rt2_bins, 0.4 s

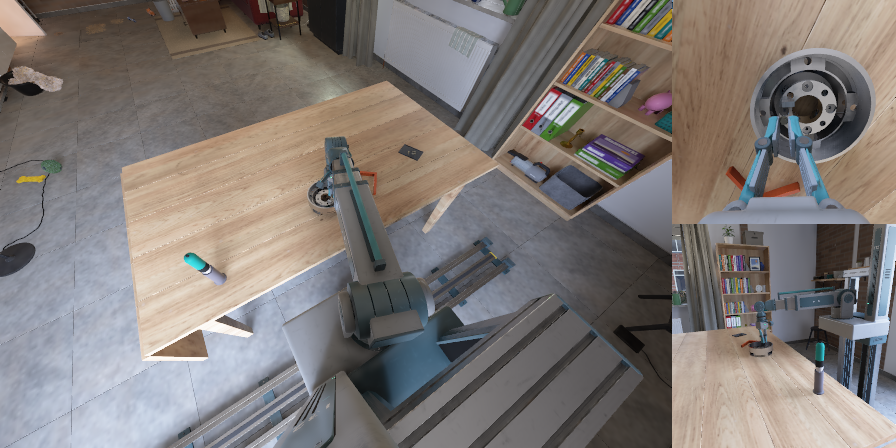R 554 -160 89, -5 8 -100, 88 48 0, 11. Base. Camera 14 136 844, 45 -26 -85, -50 -87 0

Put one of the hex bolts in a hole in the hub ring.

0 128 128 121 128 128 128 241 128 128 128
